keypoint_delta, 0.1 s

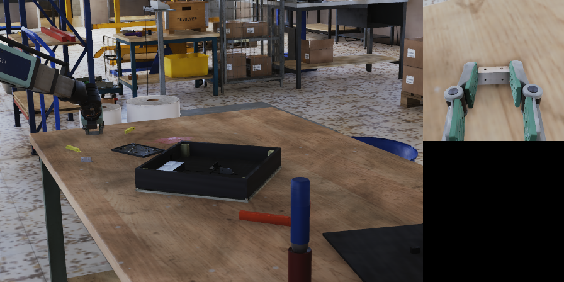R -427 562 2413, -10 65 76, 99 0 12, 35. Base. Camera 583, -1 25 97, 100 2 0

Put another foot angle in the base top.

R497482519538528474469528466
